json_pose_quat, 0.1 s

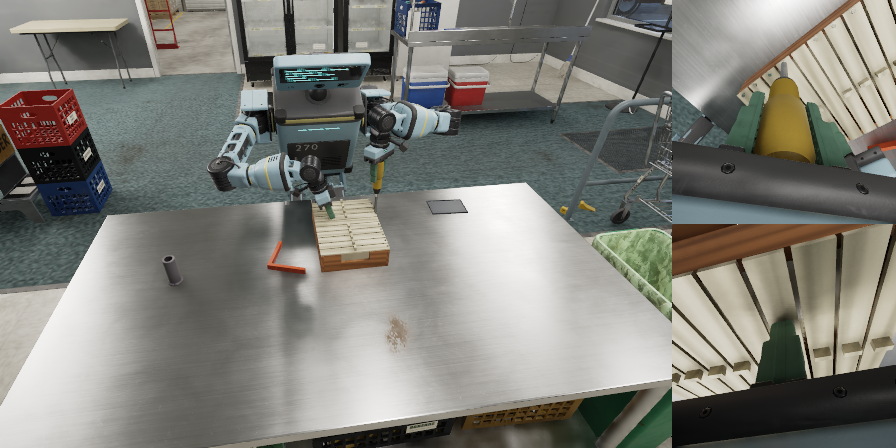R 464 6 852, 1 34 -94, -100 0 -2, 0. L 463 169 999, 0 0 -100, 65 -76 0, 37. Base. Camera 1625 -145 1681, -79 11 -60, 14 99 0
{"right": {"position": [0.464, 0.006, 0.852], "rotation": [0.128, -0.699, 0.694, 0.117], "gripper": 0.000}, "left": {"position": [0.463, 0.169, 0.999], "rotation": [0.000, 0.939, 0.344, -0.001], "gripper": 0.037}, "base": [0.000, 0.000, 0.000]}

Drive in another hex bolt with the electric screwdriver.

{"right": {"position": [0.464, 0.006, 0.847], "rotation": [0.122, -0.700, 0.694, 0.116]}, "left": {"position": [0.463, 0.169, 1.000], "gripper": 0.027}}
